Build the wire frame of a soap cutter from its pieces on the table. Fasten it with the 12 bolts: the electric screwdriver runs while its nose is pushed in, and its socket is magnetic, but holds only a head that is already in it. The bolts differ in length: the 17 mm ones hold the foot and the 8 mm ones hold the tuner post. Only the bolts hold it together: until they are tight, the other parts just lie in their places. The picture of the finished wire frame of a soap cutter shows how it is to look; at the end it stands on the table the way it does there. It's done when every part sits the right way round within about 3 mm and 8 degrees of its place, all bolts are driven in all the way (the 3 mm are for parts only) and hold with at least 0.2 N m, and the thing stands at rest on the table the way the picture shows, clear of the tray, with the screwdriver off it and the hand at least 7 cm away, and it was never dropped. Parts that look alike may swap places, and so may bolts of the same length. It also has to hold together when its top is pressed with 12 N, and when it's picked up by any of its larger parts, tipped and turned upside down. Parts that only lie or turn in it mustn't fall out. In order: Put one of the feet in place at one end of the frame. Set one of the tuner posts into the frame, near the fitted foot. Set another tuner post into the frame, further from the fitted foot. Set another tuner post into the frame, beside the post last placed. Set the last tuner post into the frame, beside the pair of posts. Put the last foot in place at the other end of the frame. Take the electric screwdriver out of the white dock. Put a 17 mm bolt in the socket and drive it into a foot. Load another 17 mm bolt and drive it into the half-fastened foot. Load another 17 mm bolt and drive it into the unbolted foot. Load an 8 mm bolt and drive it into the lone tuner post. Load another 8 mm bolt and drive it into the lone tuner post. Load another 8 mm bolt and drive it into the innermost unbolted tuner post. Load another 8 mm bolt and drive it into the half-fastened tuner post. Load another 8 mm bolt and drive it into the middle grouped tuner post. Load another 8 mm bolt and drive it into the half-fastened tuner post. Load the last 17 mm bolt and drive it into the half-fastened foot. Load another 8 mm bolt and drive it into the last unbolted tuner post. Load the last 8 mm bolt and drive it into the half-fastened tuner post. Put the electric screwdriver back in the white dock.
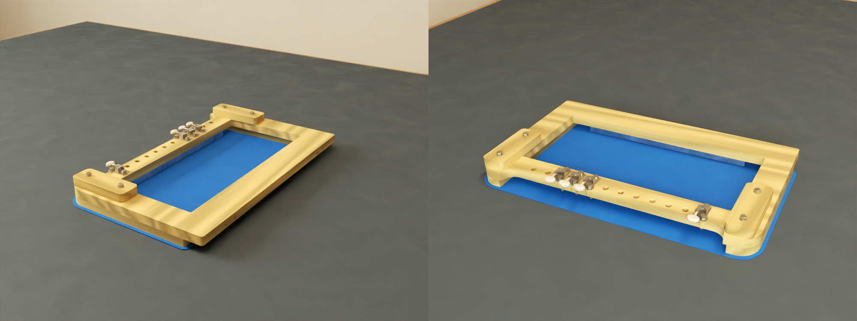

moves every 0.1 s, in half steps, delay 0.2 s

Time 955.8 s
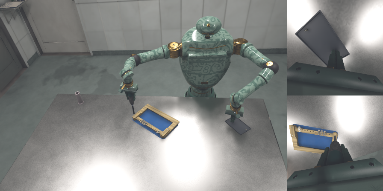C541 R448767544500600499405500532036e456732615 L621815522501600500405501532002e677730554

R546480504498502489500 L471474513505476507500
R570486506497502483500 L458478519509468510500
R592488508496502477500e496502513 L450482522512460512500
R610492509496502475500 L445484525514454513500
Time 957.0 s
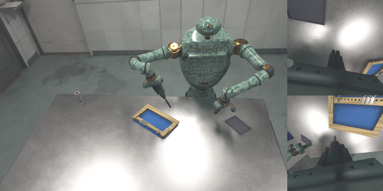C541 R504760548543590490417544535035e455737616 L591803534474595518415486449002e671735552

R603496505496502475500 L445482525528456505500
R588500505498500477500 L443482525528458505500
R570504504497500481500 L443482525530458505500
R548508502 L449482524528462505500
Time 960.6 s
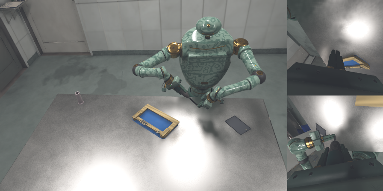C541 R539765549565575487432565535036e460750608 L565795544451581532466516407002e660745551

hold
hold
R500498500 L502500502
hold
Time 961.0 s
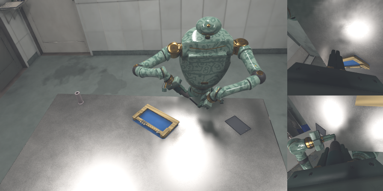C541 R540765549565575487432565535036e461751608 L565795544451581532466516407002e660745551

R502500500
hold
R502500500498500500500
hold
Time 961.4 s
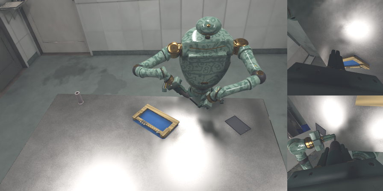C541 R540765549565575487432565535036e461751608 L565795544451581532466516407002e660745551

hold
hold
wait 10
R500498502506508499500
R500500502515520496500
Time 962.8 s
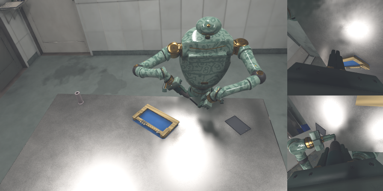C541 R540766549565575487432565534036e461751608 L566795544451581532466516407002e660745551

R500502502521528495500
R500500502525530496500
R500500500525530496500
R502498500525530496500
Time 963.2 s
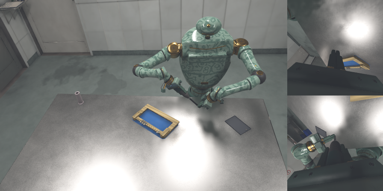C541 R540766549565575487440561552036e461751608 L565795544451581532466516407002e660745551

R502498500525530498500
R502500502525528498500
R502500502525528496500
R500500502525530496500
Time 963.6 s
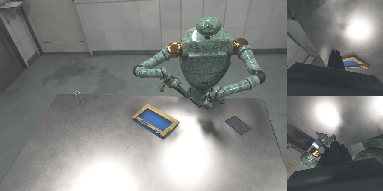C541 R540766549565575488456550574036e461752607 L565795544451581532466516407002e660745551

R500500502525528496500
R500502500525528498500
R500500500525528498500
R500498500525528498500
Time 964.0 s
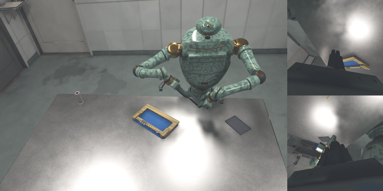C541 R539766549565575488476536590036e461752608 L565795544451581532466516407002e660745551

R502498500525528498500
R502498502525530498500
R502500502525530496500
R499500504525528496500
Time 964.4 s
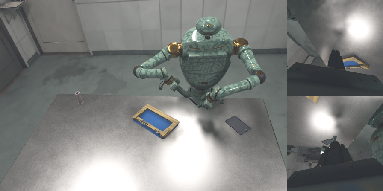C541 R540766548565575488497518598036e462753607 L565795544451581532466516407002e660745551

R500502502525528496500
R500502502525528496500
R500500502527528496500
R502498502527528498500
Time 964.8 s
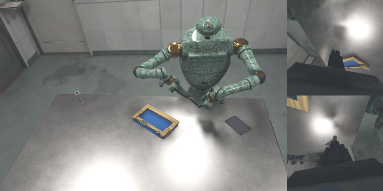C541 R539766548565575488519499598036e462754607 L565795544451581532466516407002e660745551

R502498500525528498500
R502500500525526496500
R502500502519520497500
hold
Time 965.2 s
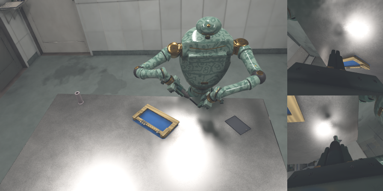C541 R539766548565575488539480590036e462754607 L565795544451581532466516407002e660745551

L502498502500500500490
R500496500 L500502502
R500498502500500500500 L500498502
hold
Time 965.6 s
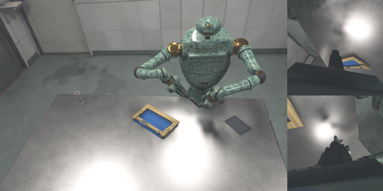C541 R539767549565575489544474586036e462755606 L565795544451581532466516407000e660745551

hold
hold
hold
hold
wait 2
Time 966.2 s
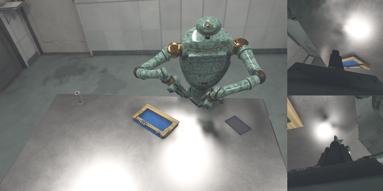C541 R539767549564576489544474586036e462755606 L565795544451581532466516407000e660745551

R500494502
R498492502
R494490501
R493488503
R493488505 L502500500
R493490505
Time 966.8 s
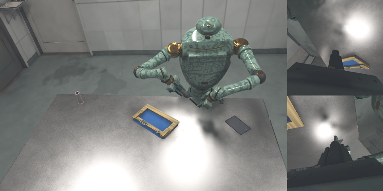C541 R538766549565576489544474586036e462754606 L565795544451581532466516407000e660745551

R495492503
R498494502
hold
R500496500
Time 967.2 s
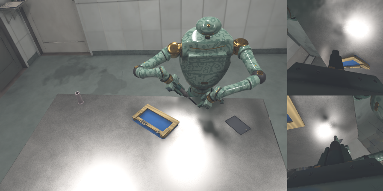C541 R537764549565576489544474586036e462753607 L565795544451581532466516407000e661745551

hold
hold
hold
hold
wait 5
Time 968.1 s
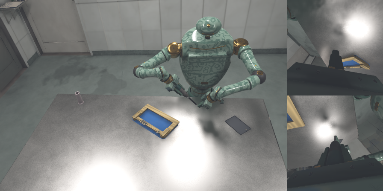C541 R537764549565576489544474586036e462753607 L565795544451581532466516407000e661745551

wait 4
L500498502500500500515
hold
hold
hold
R500496502
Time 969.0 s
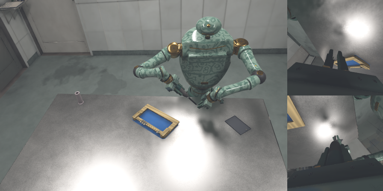C541 R537764549565576489544474586036e462753607 L565795544451581532466516407015e660745551

R498494502 L502496500
R495492503 L504494499
R493490503 L507492497
R487486502 L515494492496502499503
R476482500500500502500 L529496485492506497500
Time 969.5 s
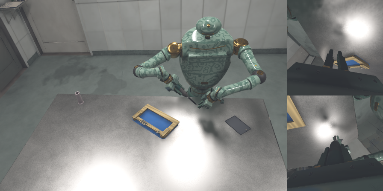C541 R537763549565576489544474586036e461753607 L566794543451581532466516407015e661744551

R462484498501500508500 L547502476489510494500
R440492494502500514500 L565508464483516493500
R423500487503500519500 L579514455479520490500
R406506482506500525500 L590518448478522486500
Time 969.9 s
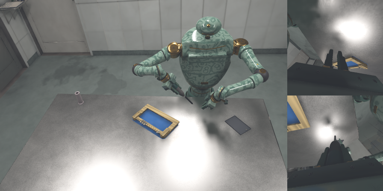C541 R530761549561578490545476586036e460750608 L574794539455584529461511409016e664742551

R394512478505500531500 L595520443476524486500
R391514475504500533500 L597522443476526486500
R386514477506502534500 L601522444476528484500
R384512476504502535500 L601524444479528482500
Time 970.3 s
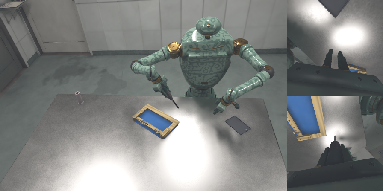C541 R509763544545589493549482585035e458743610 L593798528467592521446500416018e672737553

R384510476504500535500 L600524446481528483500
R386508477506500534500 L602524446481528481500
R396508478505500531500 L600522448481528481500
R410510481503500529500 L594522449483526481500
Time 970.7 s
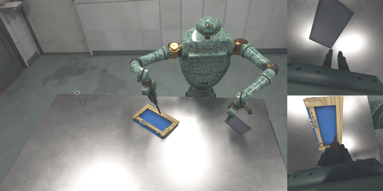C541 R484766539521598497553491585036e458737608 L615804516482598512429496430018e678733554

R429514486502500523500 L583518455485524483500
R451516492503500517500 L569514463488520486500
R470516497502500511500 L551508474492514488500
R488514500 L529504485495508493500
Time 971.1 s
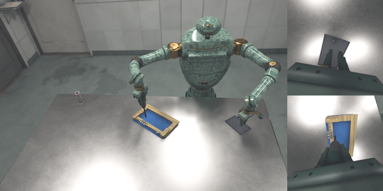C541 R466769535503600500554498584036e459733605 L634808506496600503417498445018e682732556

R498512502 L513500494497504495500
R500506502
R500502502 L502498500500500500500
hold
